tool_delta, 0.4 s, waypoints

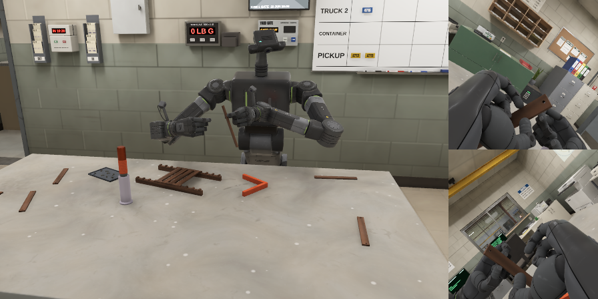R -56 360 1473, 95 -4 30, 28 -26 -92, 18, tips 17 24 106, 17 70 108, 6 44 74, -10 40 66, -22 39 60. L 0 347 1476, -94 14 -31, -27 29 92, 8, tips 17 -31 106, 18 -63 107, 6 -45 62, -10 -43 56, -22 -42 51. Base. Camera 618, 0 31 95, 100 1 0

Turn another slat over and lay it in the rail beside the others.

R503502520498502501501t500500500i499500499m500500500r500500500l500500499 L526514518507510495492t501494497i501506497m500500500r500500500l500500500 B500500500
